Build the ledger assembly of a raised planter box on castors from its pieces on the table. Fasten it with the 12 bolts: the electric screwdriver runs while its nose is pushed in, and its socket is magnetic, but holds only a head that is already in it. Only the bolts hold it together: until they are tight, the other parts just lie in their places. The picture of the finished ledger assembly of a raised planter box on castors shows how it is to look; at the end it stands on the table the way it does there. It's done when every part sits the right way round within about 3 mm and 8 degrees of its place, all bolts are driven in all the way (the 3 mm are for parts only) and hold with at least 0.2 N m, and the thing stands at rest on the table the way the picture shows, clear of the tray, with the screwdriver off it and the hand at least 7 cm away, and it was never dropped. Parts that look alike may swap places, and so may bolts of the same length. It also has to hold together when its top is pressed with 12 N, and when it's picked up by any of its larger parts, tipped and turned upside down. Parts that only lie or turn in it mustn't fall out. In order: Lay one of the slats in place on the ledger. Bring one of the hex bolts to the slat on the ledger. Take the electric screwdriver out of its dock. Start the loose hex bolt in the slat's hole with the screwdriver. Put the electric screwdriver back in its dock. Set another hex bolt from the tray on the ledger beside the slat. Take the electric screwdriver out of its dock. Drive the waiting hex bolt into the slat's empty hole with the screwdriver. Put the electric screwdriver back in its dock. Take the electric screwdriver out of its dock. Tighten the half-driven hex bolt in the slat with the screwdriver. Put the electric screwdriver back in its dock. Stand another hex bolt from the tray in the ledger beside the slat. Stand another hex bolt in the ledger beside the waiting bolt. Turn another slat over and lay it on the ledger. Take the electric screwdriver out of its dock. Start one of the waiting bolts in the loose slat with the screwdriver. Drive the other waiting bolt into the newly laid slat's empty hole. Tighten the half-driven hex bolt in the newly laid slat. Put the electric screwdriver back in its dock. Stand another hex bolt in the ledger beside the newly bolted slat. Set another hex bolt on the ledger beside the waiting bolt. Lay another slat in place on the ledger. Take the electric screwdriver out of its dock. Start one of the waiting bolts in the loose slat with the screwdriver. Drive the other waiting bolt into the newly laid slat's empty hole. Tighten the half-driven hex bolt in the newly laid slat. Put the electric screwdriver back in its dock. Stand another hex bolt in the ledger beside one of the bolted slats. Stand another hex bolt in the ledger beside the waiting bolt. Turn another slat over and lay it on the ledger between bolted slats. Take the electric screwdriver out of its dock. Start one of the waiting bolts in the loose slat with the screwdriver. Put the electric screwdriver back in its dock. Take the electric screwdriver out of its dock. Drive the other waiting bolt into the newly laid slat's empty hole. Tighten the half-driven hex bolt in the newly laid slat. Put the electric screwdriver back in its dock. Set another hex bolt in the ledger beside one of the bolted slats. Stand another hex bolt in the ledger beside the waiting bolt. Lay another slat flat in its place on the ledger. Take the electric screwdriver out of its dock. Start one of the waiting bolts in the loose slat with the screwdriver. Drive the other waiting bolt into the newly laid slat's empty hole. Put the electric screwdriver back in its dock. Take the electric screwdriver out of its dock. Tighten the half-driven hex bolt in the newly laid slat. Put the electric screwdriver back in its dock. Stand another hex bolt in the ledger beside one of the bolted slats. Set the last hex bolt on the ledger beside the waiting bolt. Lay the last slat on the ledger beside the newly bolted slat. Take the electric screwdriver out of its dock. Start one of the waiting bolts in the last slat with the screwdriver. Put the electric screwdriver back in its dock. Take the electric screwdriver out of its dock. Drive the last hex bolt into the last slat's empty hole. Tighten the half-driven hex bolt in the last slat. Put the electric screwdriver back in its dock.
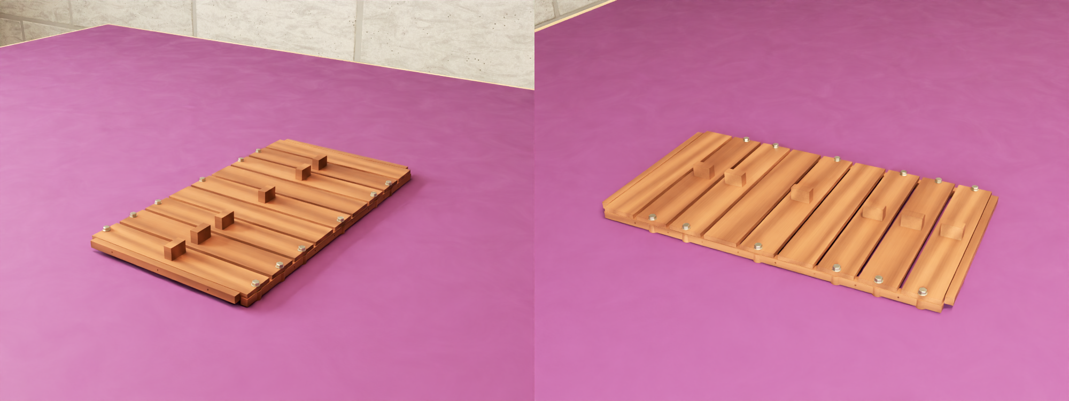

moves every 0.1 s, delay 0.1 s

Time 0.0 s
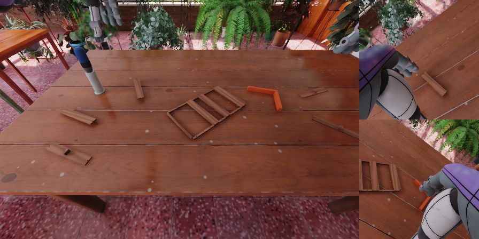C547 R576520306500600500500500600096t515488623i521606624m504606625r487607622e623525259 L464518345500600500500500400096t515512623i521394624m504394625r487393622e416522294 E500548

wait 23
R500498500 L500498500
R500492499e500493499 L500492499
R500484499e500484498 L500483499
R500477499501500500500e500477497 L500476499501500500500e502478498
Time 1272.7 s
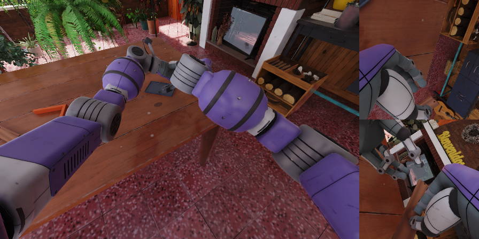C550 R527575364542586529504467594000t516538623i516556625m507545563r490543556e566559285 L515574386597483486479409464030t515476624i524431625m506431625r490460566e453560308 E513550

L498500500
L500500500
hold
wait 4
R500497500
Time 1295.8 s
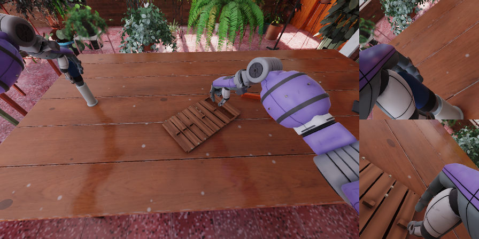C550 R542598365498600503437497578009t515530624i515564625m507544574r490540566e584560277 L398576379497600500504500400051t515486624i521421626m504420625r488419622e394545283 E513550

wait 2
L500503499
L501505499
L500506499
L500505499
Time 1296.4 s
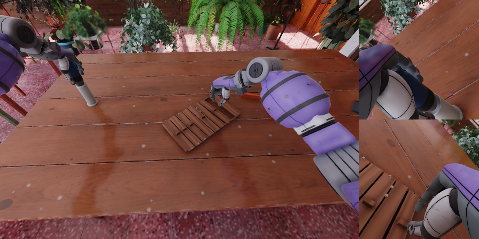C550 R542598365498600503437497578009t515530624i515564625m507544574r490540566e584560277 L399577379497600500504500400052t515487624i521420626m504420625r488419622e394546283 E513550

L500505500
L500505500
L500506499e498498499
L500506499
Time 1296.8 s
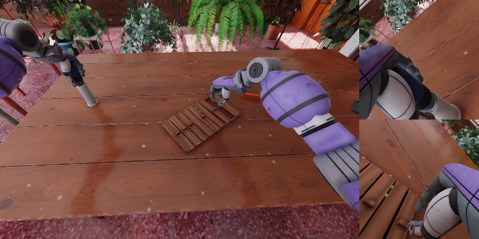C550 R542598365498600503437497578009t515530624i515564625m507544574r490540566e584560277 L399579379497600500504500400052t515487624i521420626m504420625r488419622e394546282 E513550

L499505500
L499506500
L500500500
hold
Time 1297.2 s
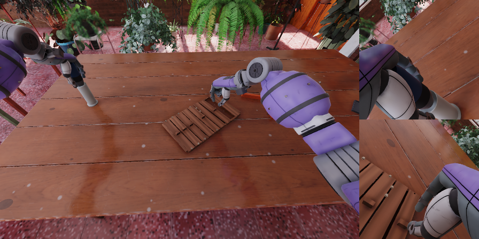C550 R542598365498600503437497578009t515530624i515564625m507544574r490540566e584560277 L398581379497600500504501400052t515487624i521420626m504420625r488419622e393546282 E513550

hold
hold
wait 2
Lt500495500i500504500m500504500r500504500
L499500499499500500500t500493500m500502500r500505500
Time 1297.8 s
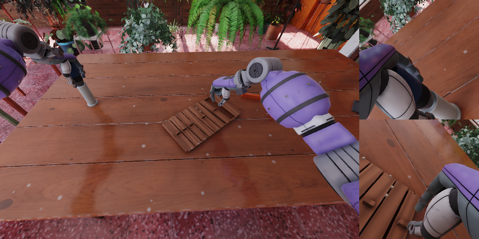C550 R542598365498600503437497578009t515530624i515564625m507544574r490540566e584560277 L398580379497600500504500400052t515487624i521420626m504420625r488419622e393546282 E513550

Lt501485498i500508499m500504499r500507500
Lt502475494i499514497m500507498r500506500
Lt503470491i499518496m500511498
Lt502474492r500504500
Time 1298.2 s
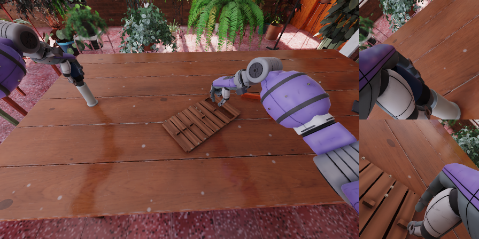C550 R542598365498600503437497578009t515530624i515564625m507544574r490540566e584560277 L398580378497600499504499400033t516475623i521429625m504425624r488426622e393546282 E513550

L500500501t502473491i500517496m500507499r500505500
Lt503472491i500518496m500507499r500506500
Lt503471490m500507499
Li499518495
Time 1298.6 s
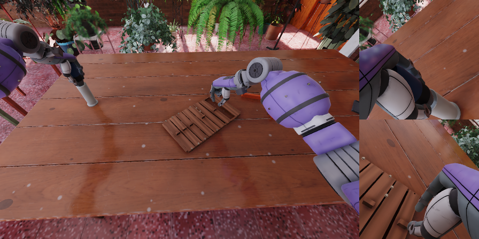C550 R542598365498600503437497578009t515530624i515564625m507544574r490540566e584560277 L398580378497600499504499400028t515474624i521430625m504430624r488432622e393546282 E513550

Lt503471489
Lm501507498
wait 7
Lt504471489
L500496501
L501491501
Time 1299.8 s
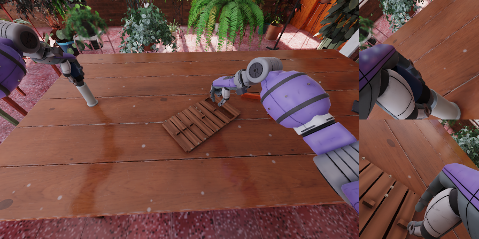C550 R542598365498600503437497578009t515530624i515564625m507544574r490540566e584560277 L398580378497600499504499400028t516474624i521430625m504431625r488434622e393546282 E513550

L501486501
L501485500
L500489500501500501500t502471489
hold
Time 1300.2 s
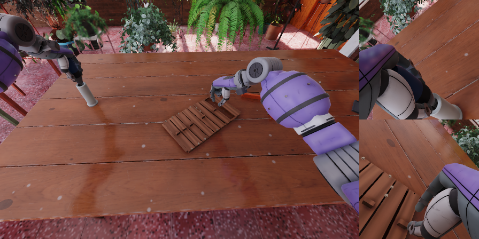C550 R542598365498600503437497578009t515530624i515564625m507544574r490540566e584560277 L399575378496600499504499400028t517473624i521430625m504431625r488434622e394545283 E513550

hold
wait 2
L500498499
L501489499
L501478499
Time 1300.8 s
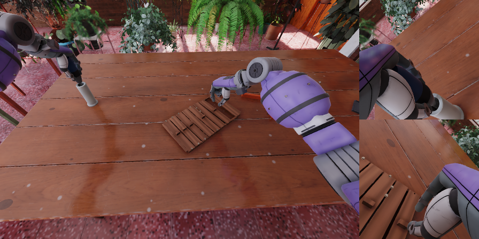C550 R542598365498600503437497578009t515530624i515564625m507544574r490540566e584560277 L399575378496600499504500400028t516473624i521430625m504431625r488434622e393544283 E513550

L502468500
L502464501
L502463501
L502464500
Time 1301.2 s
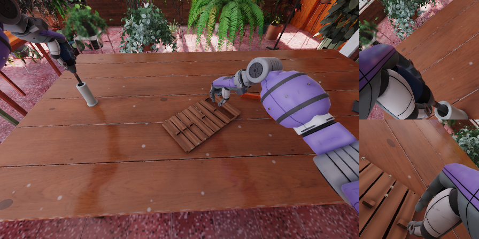C550 R542598365498600503437497578009t515530624i515564625m507544574r490540566e584560277 L399561379496600500504500400028t516473624i521430625m504431625r488434622e394541285 E513550

L501468499
L501475500
L501485500500500499500m500508497
hold
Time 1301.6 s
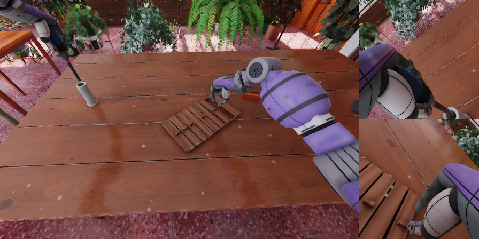C550 R542598365498600503437497578009t515530624i515564625m507544574r490540566e584560277 L400549379496600500504500400028t516473624i521430625m504431625r488434622e397537289 E513550

hold
hold
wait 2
L504497500
L510495499500502500500
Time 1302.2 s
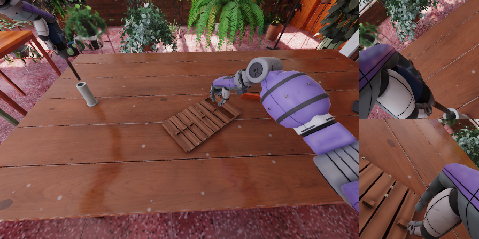C550 R542598365498600503437497578009t515530624i515564625m507544574r490540566e584560277 L400549378497600500504500400028t516473624i521430625m504431624r488434622e397536290 E513550

L523498498500505500500
L537503497499508500500
L546508496499509500500t502471489
L549509495499510500500
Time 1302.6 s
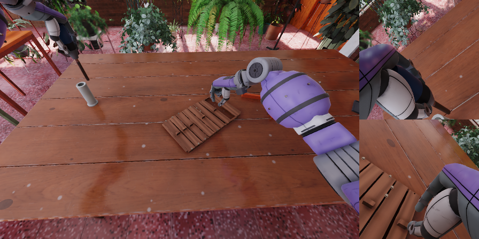C550 R542598365498600503437497578009t515530624i515564625m507544574r490540566e584560277 L409549378497600499498499400028t516473624i521430625m504431624r488434622e398537291 E513550

L548509494499510500500e507507505
L549509495499510500500
L548509496500510500500
L550510496500510499500
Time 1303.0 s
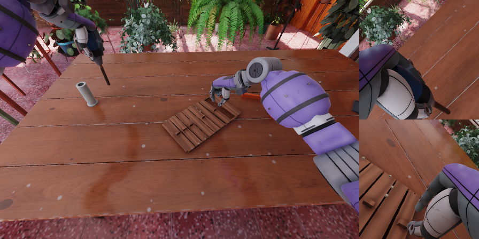C550 R542598365498600503437497578009t515530624i515564625m507544574r490540566e584560277 L433554376496600499481498402028t516473624i521430625m504431624r488434622e402541293 E513550

L548509495499510499500
L549507495499510500500
L549507496499510500500
L549508496500510499500t501471489m501508497
